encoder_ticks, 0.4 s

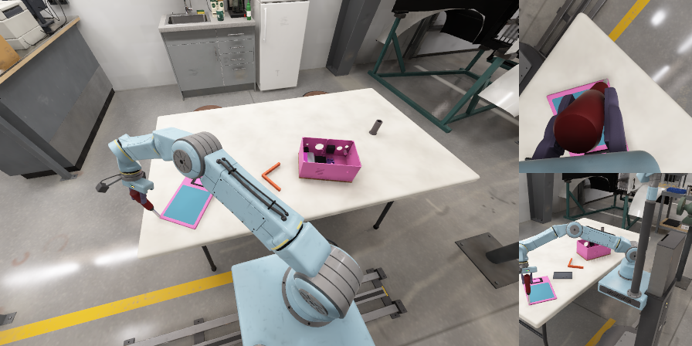R joints -34 66 24 53 -20 78 59, 503 521 949, -31 26 -91, 60 80 2, 34. Torso joints 586. Base. Camera 14 166 1568, 61 -16 -78, -25 -97 0
1665,2803,2326,2646,1817,2936,2716,34,586,0,0,2048

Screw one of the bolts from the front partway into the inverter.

1668,2795,2321,2661,1836,2906,2758,0,586,0,0,2048
